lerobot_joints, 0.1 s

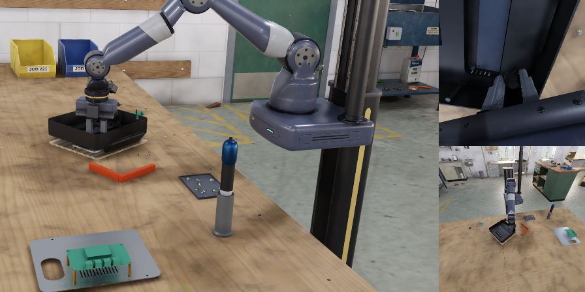R joints 10 69 54 0 57 -72, 648 -100 50, 0 0 -100, -88 47 0, 27. Torso joints 528. Base. Camera 1028 1602 664, -39 -86 -33, -92 39 8
{"j1.pos": 9.7, "j2.pos": 69.0, "j3.pos": 53.7, "j4.pos": 0.2, "j5.pos": 57.4, "j6.pos": -72.1, "grip.pos": 24, "t1.pos": 527.6, "forward.pos": 0.0, "left.pos": 0.0, "turn_left.pos": 0.0}

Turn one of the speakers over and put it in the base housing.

{"j1.pos": 9.7, "j2.pos": 69.3, "j3.pos": 53.5, "j4.pos": 0.2, "j5.pos": 57.3, "j6.pos": -72.1, "grip.pos": 0, "t1.pos": 527.6, "forward.pos": 0.0, "left.pos": -0.2, "turn_left.pos": 0.0}
